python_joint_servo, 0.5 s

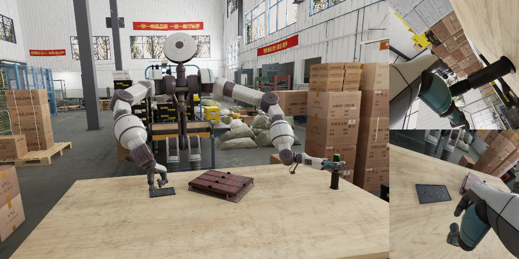R joints 88 25 -120 51 -40 80 52, 705 -198 98, -1 0 -100, -76 65 1, 9, tips 24 37 134, 26 79 136, 9 54 92. L joints 67 59 -107 68 -20 -73 51, 674 801 153, 1 100 1, -100 1 -7, 119, tips 22 14 152, 30 -129 153, 6 -130 155. Torso joints 568. Base. Camera 1887 -155 630, -97 13 -19, 14 99 -3
right.servo_j([1.545, 0.432, -2.091, 0.897, -0.701, 1.391, 0.910])
right.gripper.move(0.009)
right.move_thumb(0.024, 0.037, 0.134)
right.move_index(0.026, 0.079, 0.136)
right.move_middle(0.009, 0.054, 0.092)
left.servo_j([1.177, 1.031, -1.862, 1.184, -0.352, -1.282, 0.898])
left.gripper.move(0.119)
left.move_thumb(0.022, 0.014, 0.152)
left.move_index(0.030, -0.129, 0.153)
left.move_middle(0.006, -0.130, 0.155)
torso.move(0.568)
base.move(0.000, 0.000, 0.000)

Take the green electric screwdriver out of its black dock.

right.servo_j([1.543, 0.432, -2.091, 0.895, -0.700, 1.392, 0.910])
right.move_index(0.026, 0.079, 0.135)
left.servo_j([1.174, 1.030, -1.877, 1.049, -0.370, -1.159, 0.966])
left.move_thumb(0.022, 0.013, 0.152)
left.move_index(0.030, -0.130, 0.153)
